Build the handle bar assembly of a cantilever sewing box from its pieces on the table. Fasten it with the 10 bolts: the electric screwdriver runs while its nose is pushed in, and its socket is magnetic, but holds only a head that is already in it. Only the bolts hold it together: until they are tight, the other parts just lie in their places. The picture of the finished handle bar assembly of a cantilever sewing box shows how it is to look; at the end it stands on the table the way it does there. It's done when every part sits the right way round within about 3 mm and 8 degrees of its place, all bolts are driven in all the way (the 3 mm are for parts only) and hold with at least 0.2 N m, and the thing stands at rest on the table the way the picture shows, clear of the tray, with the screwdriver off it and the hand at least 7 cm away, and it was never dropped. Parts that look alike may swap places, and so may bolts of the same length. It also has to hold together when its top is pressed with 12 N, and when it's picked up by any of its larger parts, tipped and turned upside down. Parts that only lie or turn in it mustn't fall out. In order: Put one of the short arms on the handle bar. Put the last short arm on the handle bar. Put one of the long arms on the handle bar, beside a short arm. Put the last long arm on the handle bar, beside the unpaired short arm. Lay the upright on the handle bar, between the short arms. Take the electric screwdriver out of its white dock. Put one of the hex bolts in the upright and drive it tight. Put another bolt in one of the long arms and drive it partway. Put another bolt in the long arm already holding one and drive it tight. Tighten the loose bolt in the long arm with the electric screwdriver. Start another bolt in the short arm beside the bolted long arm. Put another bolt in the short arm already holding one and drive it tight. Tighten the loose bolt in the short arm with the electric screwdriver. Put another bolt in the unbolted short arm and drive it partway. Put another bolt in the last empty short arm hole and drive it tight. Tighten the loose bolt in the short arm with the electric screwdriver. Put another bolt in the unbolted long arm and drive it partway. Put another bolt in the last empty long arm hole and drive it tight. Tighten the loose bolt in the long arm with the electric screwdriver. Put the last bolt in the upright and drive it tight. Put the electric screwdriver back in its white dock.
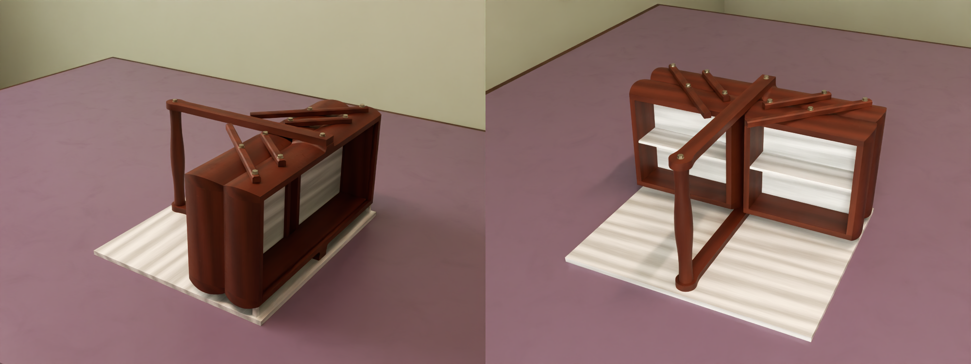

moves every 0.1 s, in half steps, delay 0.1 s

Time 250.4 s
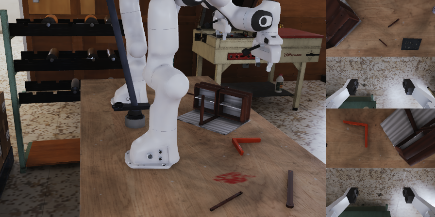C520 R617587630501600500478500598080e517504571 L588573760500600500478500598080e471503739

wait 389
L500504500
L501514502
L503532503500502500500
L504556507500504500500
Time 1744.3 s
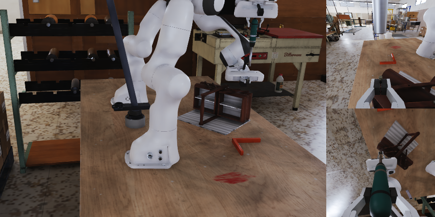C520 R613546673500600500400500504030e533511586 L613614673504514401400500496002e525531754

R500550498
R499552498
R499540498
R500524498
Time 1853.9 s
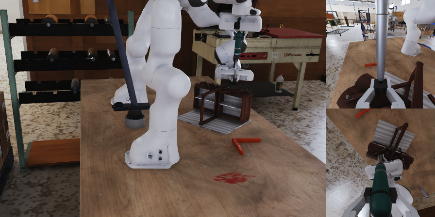C520 R595561670501600500409500542030e517505578 L595612670487514402401500513001e518522742

R500502500500552500500
R500502500500522500500
hold
R500502500
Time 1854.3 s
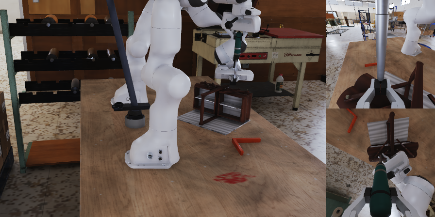C520 R595561670500600500431500573030e518505578 L595612670488514402401500513001e518522742

hold
hold
hold
hold
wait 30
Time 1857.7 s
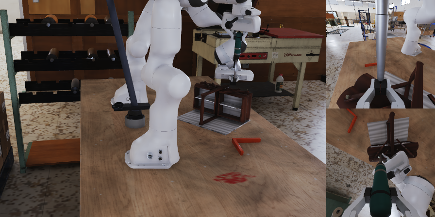C520 R595561670500600500431500572030e518505578 L595612670488514402401500513001e518522742

hold
hold
hold
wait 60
R500502500500494500500 L500500500500500500540
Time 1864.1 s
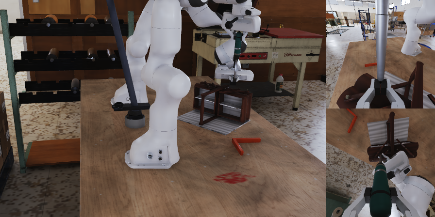C520 R595561670500600500431500572030e518505578 L595612670488514402401500513001e518522742

R500502500500468500500 L500500500500500500540
R500502500500440500500 L500498500500500500540
R500500500500426500500 L500498500498500500540
R500498500500424500500 L500500500500500500536
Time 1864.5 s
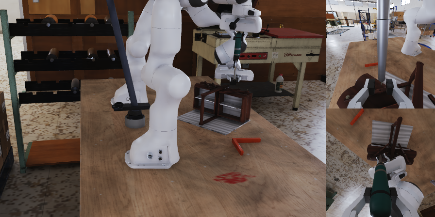C520 R595562670500600500416500555030e518505578 L595612670488514402401500512019e518522742

R500496502500426500500
R500496502500446500500
R500496500500476500500
R501504496
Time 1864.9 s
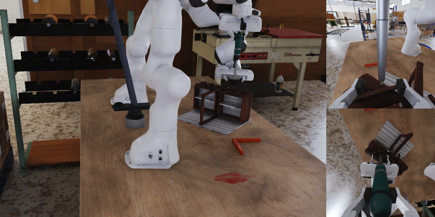C520 R595562671500600500400500504030e518505578 L595612670488514402401500513055e517522742

R502516492
R505532489500500500500
R506544485
R506544485
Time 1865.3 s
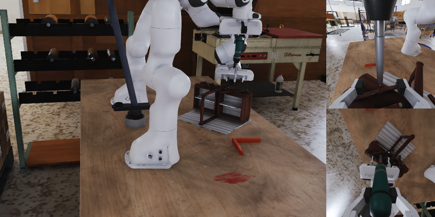C520 R595567669500600500400500504030e518505578 L595612670488514402401500512055e518522742

R503530488
R501514494
hold
hold
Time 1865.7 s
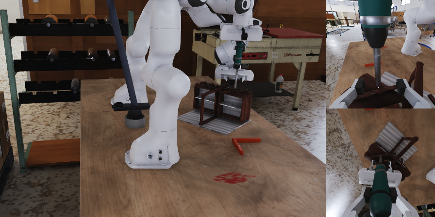C520 R596573667500600500400500504030e517505577 L595612670488514402401500512055e518522742

hold
hold
hold
hold
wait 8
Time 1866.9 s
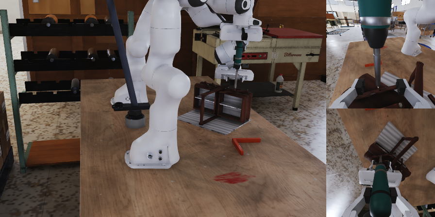C520 R596573667500600500400500504030e517505577 L595612670488514402401500513055e518522742

hold
hold
hold
hold
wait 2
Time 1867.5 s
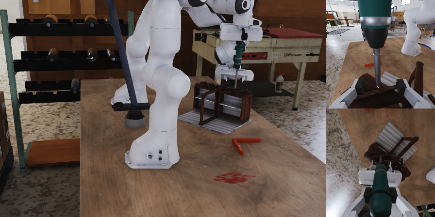C520 R596573667500600500400500504030e517505577 L595612670488514402401500513055e518522742

hold
hold
hold
hold
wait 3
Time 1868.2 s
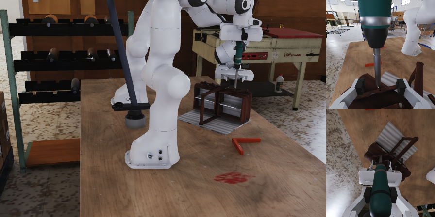C520 R596573667500600500400500504030e517505577 L595612670488514402401500513055e518522742

hold
hold
hold
hold
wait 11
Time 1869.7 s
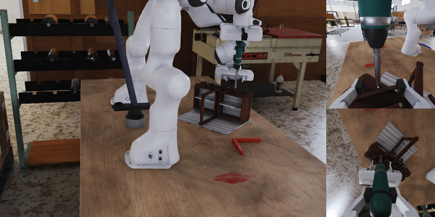C520 R596573667500600500400500504030e517505577 L595612670488514402401500513055e518522742

hold
hold
hold
hold
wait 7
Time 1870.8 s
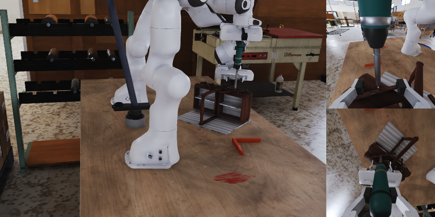C520 R596573667500600500400500504030e517505577 L595612670488514402401500513055e518522742

hold
hold
hold
hold
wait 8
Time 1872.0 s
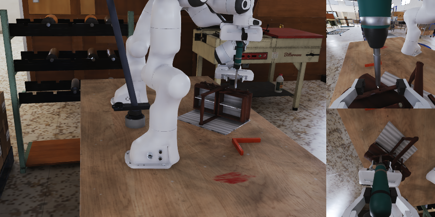C520 R596573667500600500400500504030e517505577 L595612670488514402401500513055e518522742

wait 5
R500500502
R497500503
R494500507
R496500507
hold
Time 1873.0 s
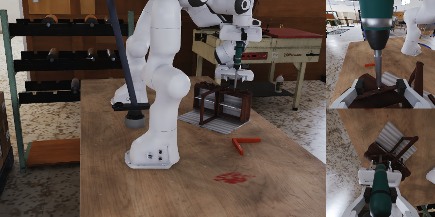C520 R596573668500600500400500504030e517505578 L595612670488514402401500512055e518522742

R500502502
R498502500
R498502500
R500502500
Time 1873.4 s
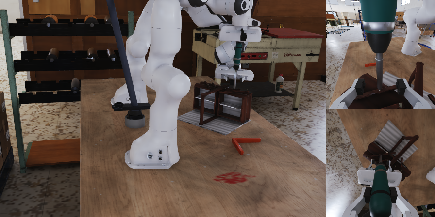C520 R595574668500600500400500504030e518505578 L595612670488514402401500512055e518522742

R500502500
R500502500
hold
hold
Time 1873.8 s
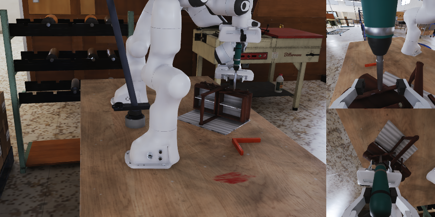C520 R595574668500600500400500504030e518505578 L595612670488514402401500512055e518522742

hold
hold
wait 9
R500500500
hold
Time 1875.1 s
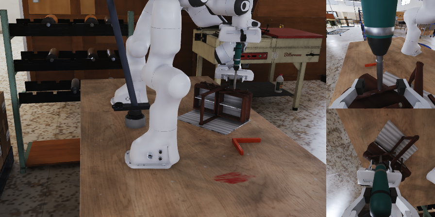C520 R595574668500600500400500504030e518505578 L595612670488514402401500512055e518522742

R500502500
hold
R500502500
R500502500
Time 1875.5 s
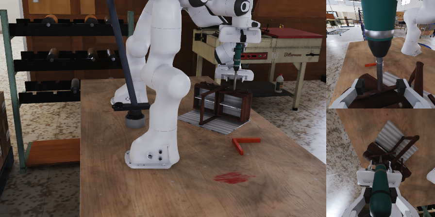C520 R595575668500600500400500504030e518505578 L595612670488514402401500512055e518522742

R500502500
R500502500
R500502500
hold
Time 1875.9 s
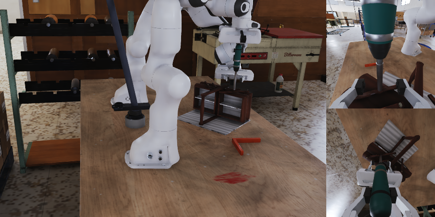C520 R595576668500600500400500504030e518505578 L595612670488514402401500512055e518522742

hold
hold
hold
hold
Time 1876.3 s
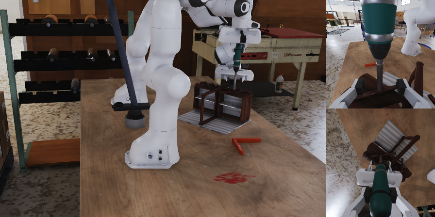C520 R595576668500600500400500504030e518505578 L595612670488514402401500512055e518522742

hold
hold
hold
hold
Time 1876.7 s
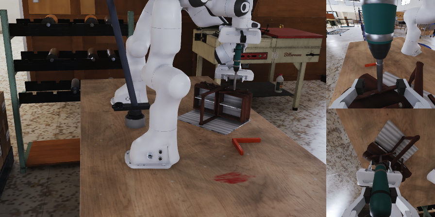C520 R595576668500600500400500504030e518505578 L595612670488514402401500512055e518522742

hold
hold
hold
hold
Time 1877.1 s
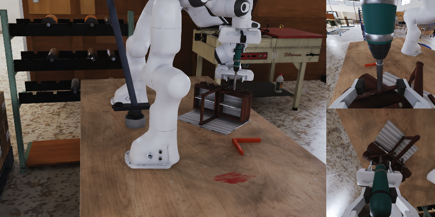C520 R595576668500600500400500504030e518505578 L595612670488514402401500512055e518522742

hold
hold
R500502500
R500506500
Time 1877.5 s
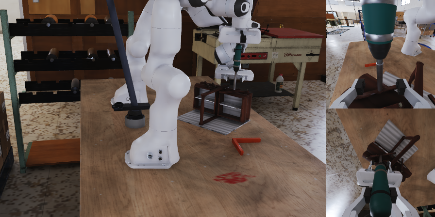C520 R595576668500600500400500504030e518505578 L595612670488514402401500512055e518522742

R500508500
R500510500
R500510500
R500512500
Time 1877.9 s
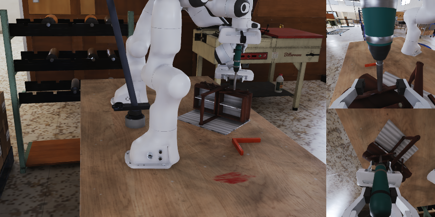C520 R595576668500600500400500504030e518505578 L595612670488514402401500512055e518522742

hold
R500512500
hold
hold
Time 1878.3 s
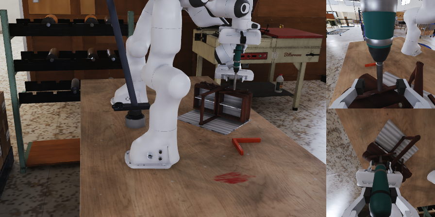C520 R595577668500600500400500504030e518505578 L595612670488514402401500512055e518522742

hold
hold
hold
hold
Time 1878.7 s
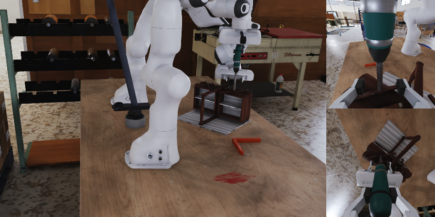C520 R595577668500600500400500504030e518505578 L595612670488514402401500512055e518522742

hold
hold
hold
hold
